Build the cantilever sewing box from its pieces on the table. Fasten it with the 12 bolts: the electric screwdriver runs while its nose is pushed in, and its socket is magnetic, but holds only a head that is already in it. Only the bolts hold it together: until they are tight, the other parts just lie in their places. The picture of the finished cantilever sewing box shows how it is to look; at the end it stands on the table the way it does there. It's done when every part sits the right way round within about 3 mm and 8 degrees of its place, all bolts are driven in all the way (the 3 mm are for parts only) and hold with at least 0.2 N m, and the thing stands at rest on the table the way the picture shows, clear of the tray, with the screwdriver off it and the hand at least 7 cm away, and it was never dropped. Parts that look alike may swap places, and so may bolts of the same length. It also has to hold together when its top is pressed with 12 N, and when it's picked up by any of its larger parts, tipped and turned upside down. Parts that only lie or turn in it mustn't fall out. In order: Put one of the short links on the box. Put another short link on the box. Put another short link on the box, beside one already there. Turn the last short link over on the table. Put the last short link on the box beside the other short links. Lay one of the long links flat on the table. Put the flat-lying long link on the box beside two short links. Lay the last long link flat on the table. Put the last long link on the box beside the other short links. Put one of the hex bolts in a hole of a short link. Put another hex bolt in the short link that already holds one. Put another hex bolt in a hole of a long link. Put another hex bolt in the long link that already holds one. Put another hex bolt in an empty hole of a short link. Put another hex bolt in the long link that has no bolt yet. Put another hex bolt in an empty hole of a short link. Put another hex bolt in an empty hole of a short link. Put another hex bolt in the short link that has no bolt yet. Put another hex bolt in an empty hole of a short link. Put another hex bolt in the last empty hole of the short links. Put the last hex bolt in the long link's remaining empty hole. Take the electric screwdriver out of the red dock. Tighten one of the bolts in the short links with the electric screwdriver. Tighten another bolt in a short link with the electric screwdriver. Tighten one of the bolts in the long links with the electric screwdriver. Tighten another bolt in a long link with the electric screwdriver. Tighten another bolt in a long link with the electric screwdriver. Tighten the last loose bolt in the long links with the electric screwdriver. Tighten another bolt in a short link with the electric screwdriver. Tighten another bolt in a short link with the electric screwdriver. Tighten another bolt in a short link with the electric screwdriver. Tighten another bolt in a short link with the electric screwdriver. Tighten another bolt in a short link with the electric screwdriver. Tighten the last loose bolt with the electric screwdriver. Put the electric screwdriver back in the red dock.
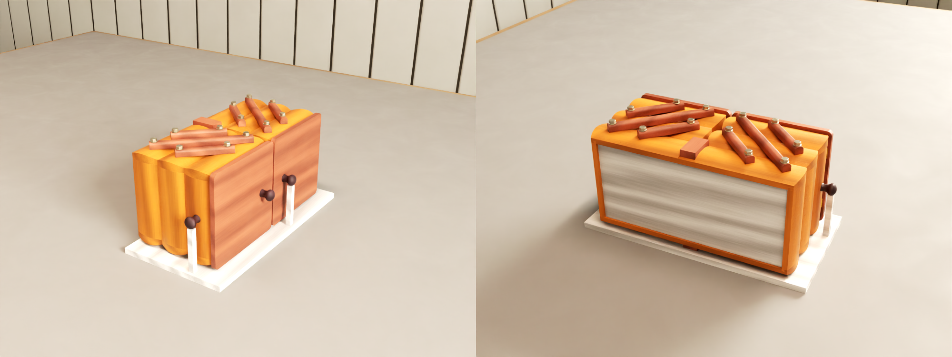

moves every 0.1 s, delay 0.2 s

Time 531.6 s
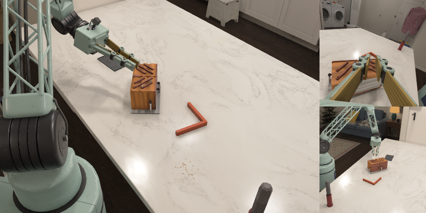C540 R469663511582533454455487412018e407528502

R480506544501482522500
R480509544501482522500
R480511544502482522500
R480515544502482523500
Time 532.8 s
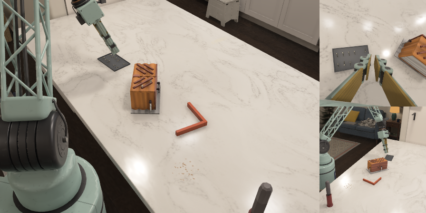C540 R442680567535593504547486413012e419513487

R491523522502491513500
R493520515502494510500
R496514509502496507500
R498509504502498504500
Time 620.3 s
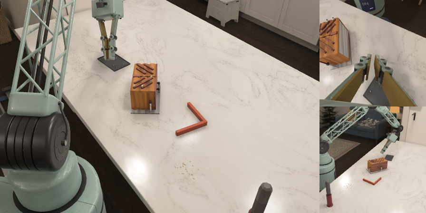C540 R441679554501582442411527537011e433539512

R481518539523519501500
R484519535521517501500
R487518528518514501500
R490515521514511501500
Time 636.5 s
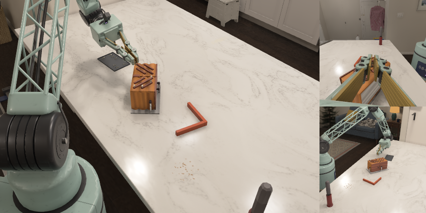C540 R473664517565515425424512436006e421550519

R509512487491491500500
R506510491494494501500
R503508495
R502506498
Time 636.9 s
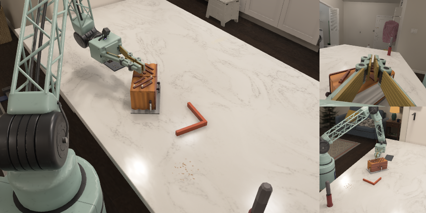C540 R477669511574504433433503426006e418556522

R501503500500500500500
hold
hold
hold
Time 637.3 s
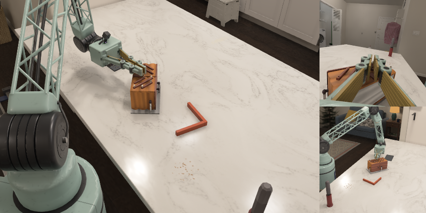C540 R478671510575503434434501425006e417558524

hold
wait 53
R500500500499500500500
R500500500498500500500
hold
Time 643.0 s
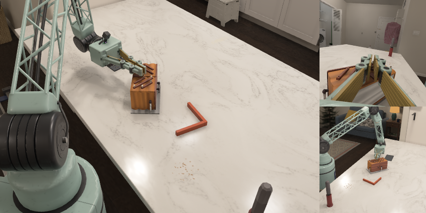C540 R478671510575503434434501425006e417558524

hold
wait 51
R500501500
hold
R500502500
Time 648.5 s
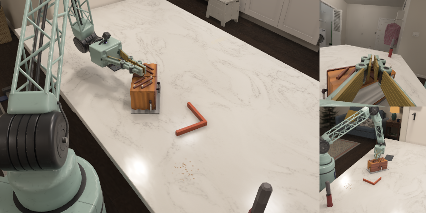C540 R478671510575502434434500425006e417559524

R500502500
R500502500
R500502500
hold
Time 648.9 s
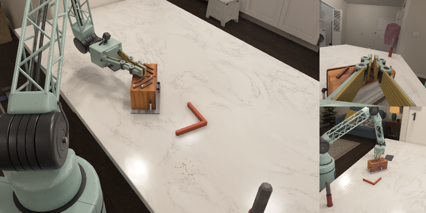C540 R478672510575502434434500425006e417559524

hold
hold
hold
hold
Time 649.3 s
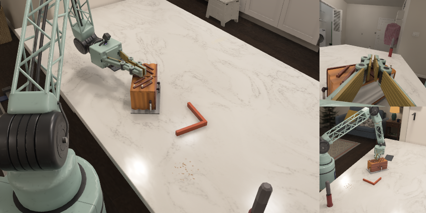C540 R478672510575502434434500425006e417560525

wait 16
R500500500501500500500
hold
R500500500501500500500
hold
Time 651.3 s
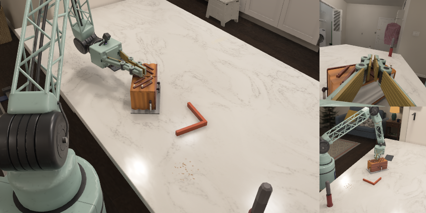C540 R478672510575503434434501425006e417559524

hold
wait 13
R500501500
R500502500
R500502500
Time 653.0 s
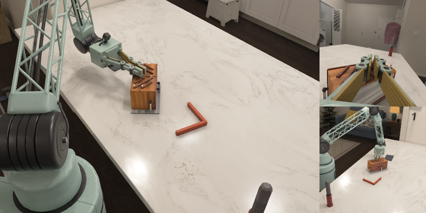C540 R478672510575503434434501425006e417559524

R500502500
R500502500
R500502500
R500502500
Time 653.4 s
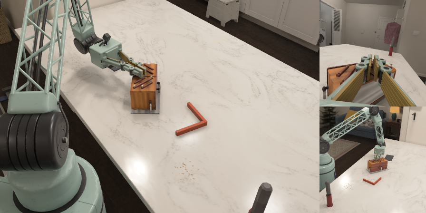C540 R478673510575503434434501425006e417560525

hold
R500501500
hold
hold
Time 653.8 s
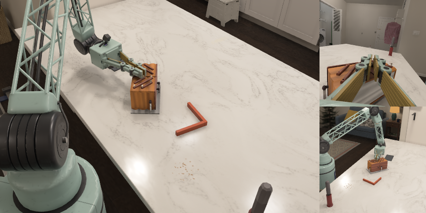C540 R478674510575503434434501425006e417560525

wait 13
R500501500500500500508
hold
hold
hold
hold
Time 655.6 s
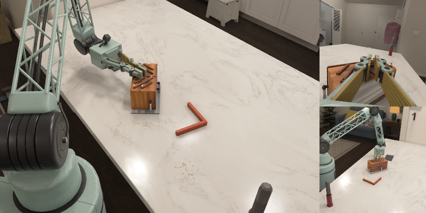C540 R478674510575503434434501425015e417561525

hold
hold
hold
hold
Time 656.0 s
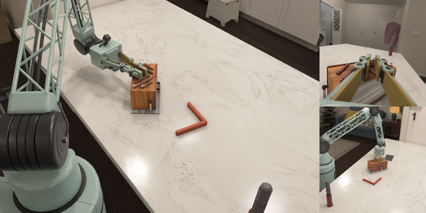C540 R478674510575503434434501425014e417561525

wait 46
R500499500
hold
R500498500
R500497500
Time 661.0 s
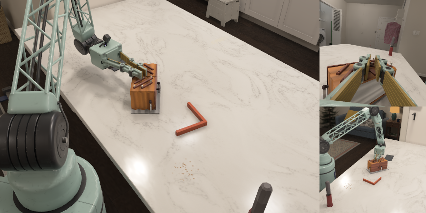C540 R478674510575503434434501425014e417560525

R500495500
R500493501
R499491503502502500500
R496488506505504500500
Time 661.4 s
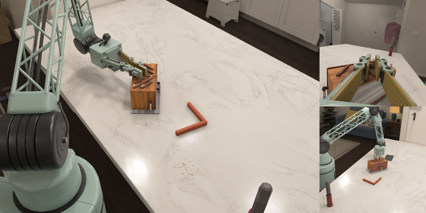C540 R478672510575503434434501425014e417559524

R493487510508508500500
R490487513511510500503
R488488518514513500500
R485489522517516501500
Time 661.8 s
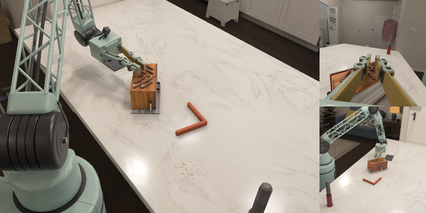C540 R476668512571508430430506429014e419554522

R484493525520518501495
R483496525520519501494
R483501525520519501500
R482504526521519501500
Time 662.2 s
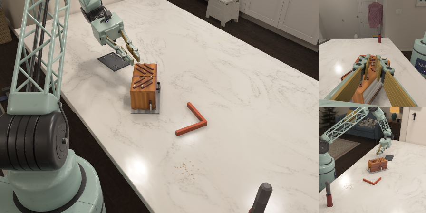C540 R470663522555527421416520449017e424547517

R482506526521519501500
R482509527521519501500
R483511527521520502500
R483513527522520502500
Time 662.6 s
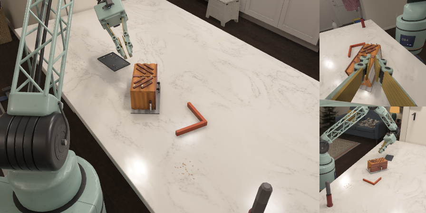C540 R463664533533551421407530480012e431541513

R482516528523519502500
R481518528523519502500
R482520528523520502500
R482523528523520502500
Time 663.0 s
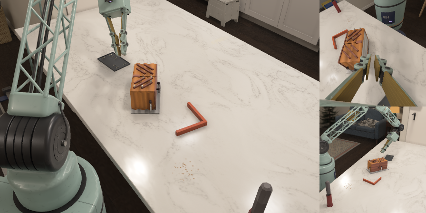C540 R454670546510575435406529519012e437534507

R482526528523519502500
R483529527524518502500
R485529524522517502500
R487526520519515502500
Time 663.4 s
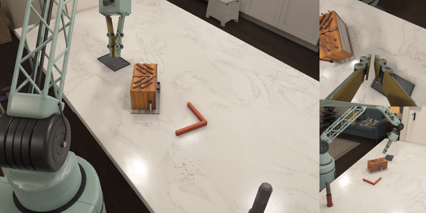C540 R447680558495591459416518551012e440528502

R490524516515511502500
R493520511512508501500
R496514507509505501500
R498509503505503501500
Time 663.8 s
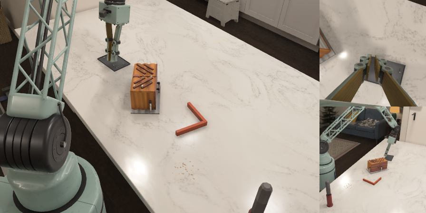C540 R442690565488597481427504568012e441525499

hold
hold
R500500500
hold
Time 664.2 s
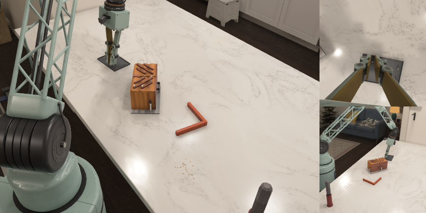C540 R441694567487598487429500571012e441525499

hold
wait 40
R499502500
R499503500
R499505500500501500500
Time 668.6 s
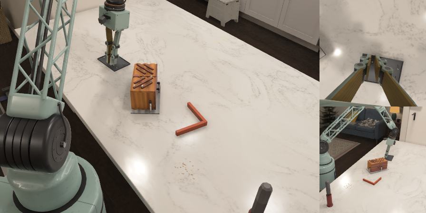C540 R441694567487598488429499571012e441525499

R500505499
R500506500
R500505500
R500505500
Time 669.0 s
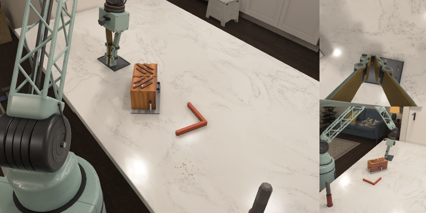C540 R441696566486598488430499571012e441526500

R500504500
R500504500
R500503500
R500502500
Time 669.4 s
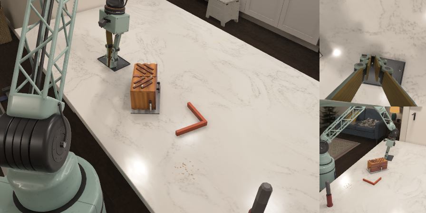C540 R441698567486598488430499571012e442527501

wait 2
R500501500500500500494
R500501500500500500494
R500501500500500500495
hold
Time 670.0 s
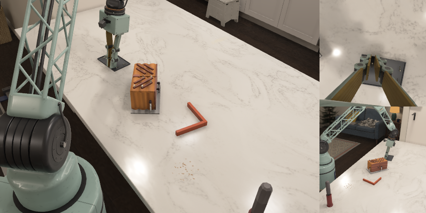C540 R441698566487598488430499571006e442527501

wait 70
R500500500
R500497500
R501492499499499500500
R503486497499497499500
R506480494498494499500
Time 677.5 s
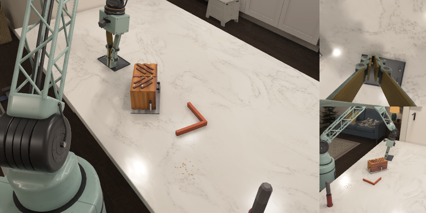C540 R441697566487598487430500571006e441527500

R508474490497490498500
R513471487496487497500
R515470483495484496500
R519471481492481495500
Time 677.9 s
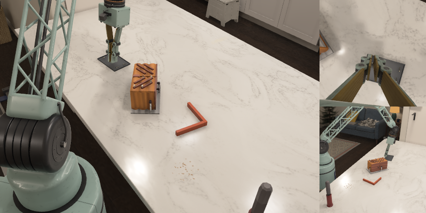C540 R444687563491598483421503561006e441521495

R520473479490479494500
R521475479488479493500
R521475477487479492500
R521479478485479492500
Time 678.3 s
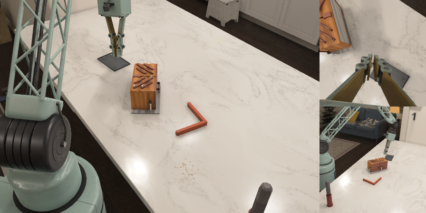C540 R453675554504596472407514535006e438517490

R521482478483480492500
R521485478481480492500
R521487478480480491500
R522488477478481491500
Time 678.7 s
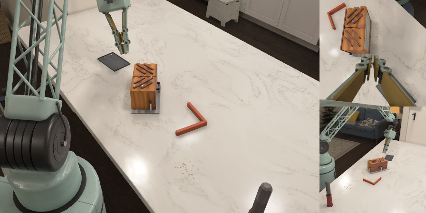C540 R460667546521589460404525507006e435516491

R522490477476482491500
R522494478474482490500
R522496478472483490500
R522499477469484490500
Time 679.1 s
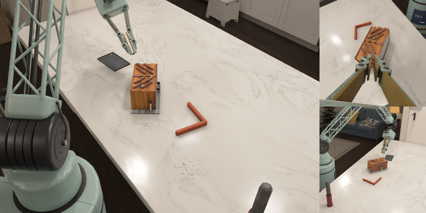C540 R471663535545568443411532468006e429524499

R522502477467484490500
R521506479467486490500
R520509480468488491500
R516512484472490493500
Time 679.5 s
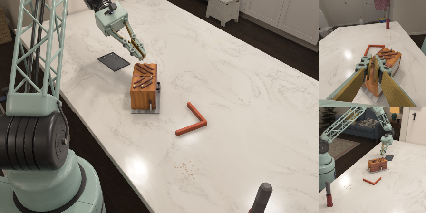C540 R480664526565534432425520437006e425540512

R512512488477492494500
R507511492484495495500
R504510495491497497500
R502507497
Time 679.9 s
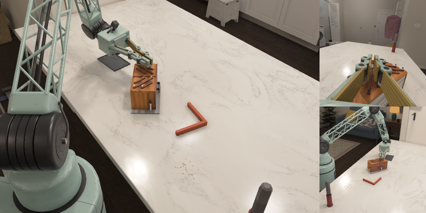C540 R485669520574507433433503426006e424557523

R501504499
R500502500500500500500
R500501500
hold
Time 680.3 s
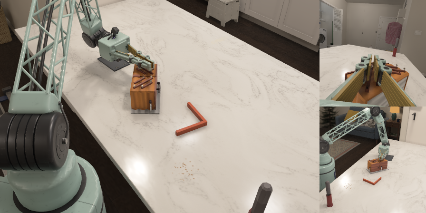C540 R486671519575504434434502425006e424560525

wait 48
R500500500499500500500
hold
R500500500499500500500
hold
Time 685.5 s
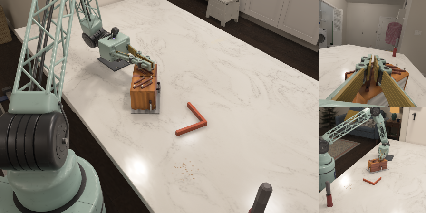C540 R486671519575503434434501425006e424561525

hold
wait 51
R500501500
hold
R500502500
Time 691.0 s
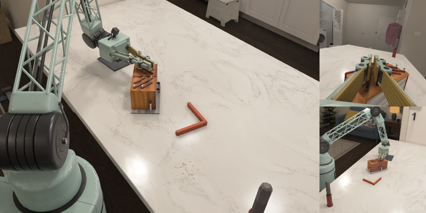C540 R486671519575503434434500425006e424561526

R500502500
R500502500
R500502500
hold
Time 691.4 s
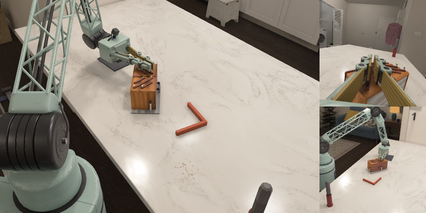C540 R486672519575503434434500425006e424562526

hold
hold
hold
hold
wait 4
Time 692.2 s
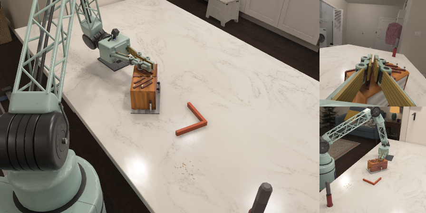C540 R486672519575503434434500425006e424562526

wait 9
R500500500499500500500
R500500500498500500500
R500500500498500500500
hold
hold
hold
